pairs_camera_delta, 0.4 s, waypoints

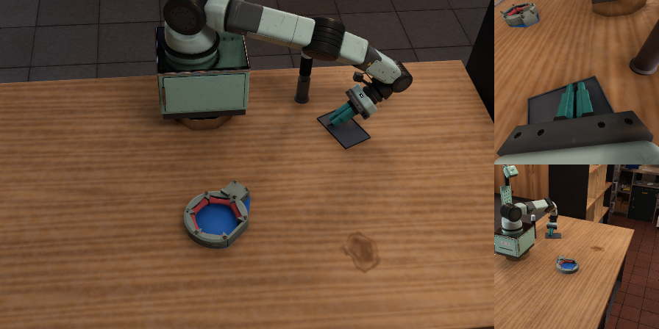R 267 -135 2010, -80 57 21, -35 -71 61, 8. Camera 1429, 4 -66 -75

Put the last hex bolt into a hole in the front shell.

position x=-19 y=-1 z=-71 rotation rx=+3.2 ry=+12.4 rz=-3.9 grip=-8
